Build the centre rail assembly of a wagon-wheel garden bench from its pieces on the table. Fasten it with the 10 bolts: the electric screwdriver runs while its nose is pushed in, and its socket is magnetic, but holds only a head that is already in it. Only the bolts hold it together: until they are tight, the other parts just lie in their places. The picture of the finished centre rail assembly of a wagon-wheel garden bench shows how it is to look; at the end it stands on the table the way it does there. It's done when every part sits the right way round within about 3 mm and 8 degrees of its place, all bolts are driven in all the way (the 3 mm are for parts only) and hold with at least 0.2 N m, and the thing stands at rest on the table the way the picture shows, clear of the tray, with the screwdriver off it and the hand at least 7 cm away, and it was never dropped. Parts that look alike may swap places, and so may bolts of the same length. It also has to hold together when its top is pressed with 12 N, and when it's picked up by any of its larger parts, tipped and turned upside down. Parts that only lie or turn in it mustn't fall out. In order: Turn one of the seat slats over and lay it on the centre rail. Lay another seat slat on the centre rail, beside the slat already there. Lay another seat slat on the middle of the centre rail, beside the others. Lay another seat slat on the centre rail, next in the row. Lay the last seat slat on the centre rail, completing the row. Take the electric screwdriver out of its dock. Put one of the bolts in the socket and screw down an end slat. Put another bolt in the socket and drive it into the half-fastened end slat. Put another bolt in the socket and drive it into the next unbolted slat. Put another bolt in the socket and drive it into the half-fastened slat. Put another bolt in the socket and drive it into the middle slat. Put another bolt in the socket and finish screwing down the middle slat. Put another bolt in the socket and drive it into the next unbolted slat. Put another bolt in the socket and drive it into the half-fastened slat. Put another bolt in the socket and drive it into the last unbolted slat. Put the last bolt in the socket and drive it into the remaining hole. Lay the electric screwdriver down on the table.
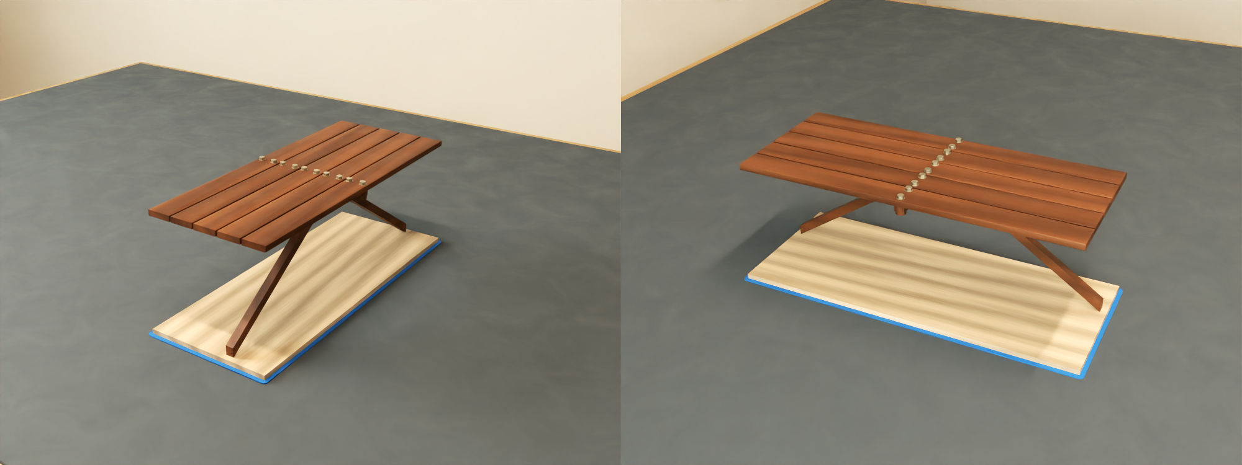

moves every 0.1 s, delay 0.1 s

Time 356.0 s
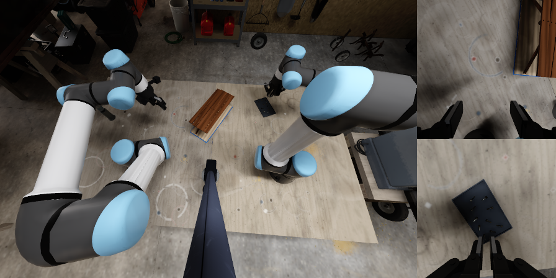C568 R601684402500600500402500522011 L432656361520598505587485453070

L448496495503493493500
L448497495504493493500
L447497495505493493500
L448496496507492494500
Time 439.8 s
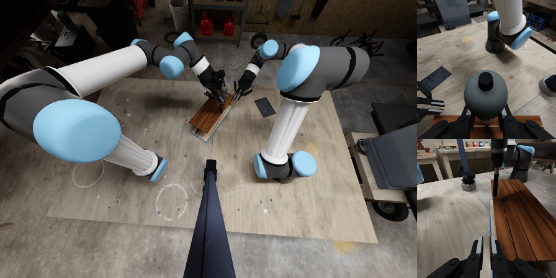C568 R544676390451549428417500556010 L519643364560568459444500417031

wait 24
L500501500
L500503500
L500504500
L500504500
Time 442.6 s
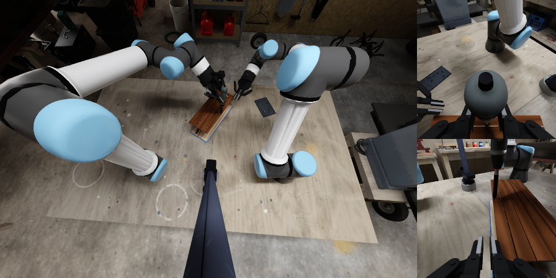C568 R544676390451549428417500556010 L519644364561568459444500417031

L499504500
L499504500
hold
L500504499
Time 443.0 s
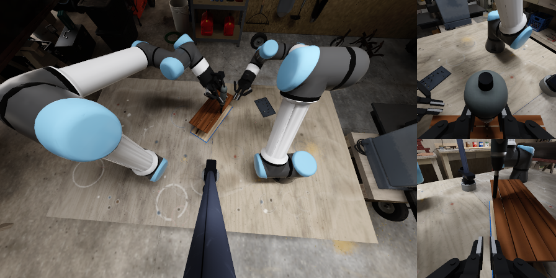C568 R544676390451549428417500556010 L519645364561568459444500417031

hold
hold
hold
L500503500
